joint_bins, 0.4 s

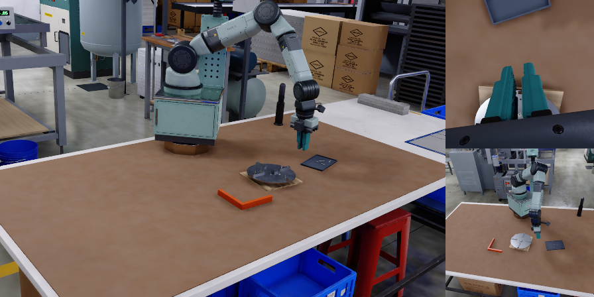R joints -91 55 -30 98 52 41 67, 153 466 106, -10 8 -99, 60 80 0, 12. Camera 1976 261 739, -94 -5 -35, -8 99 7

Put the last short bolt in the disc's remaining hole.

86 153 97 98 115 151 231 33
